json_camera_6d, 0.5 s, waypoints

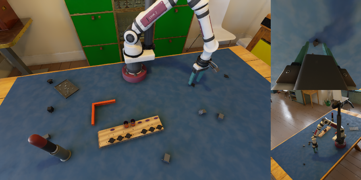R 369 -55 788, 3 64 77, 93 -30 21, 48. Camera 614, -3 -64 -77
{"arm": {"position": [0.369, -0.055, 0.788], "rotation": [-0.370, -0.704, 0.606, 0.929, -0.304, 0.214], "gripper": 0.048}}

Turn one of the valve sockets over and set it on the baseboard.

{"arm": {"position": [0.371, -0.040, 0.800], "rotation": [-0.370, -0.704, 0.606, 0.929, -0.304, 0.214], "gripper": 0.041}}
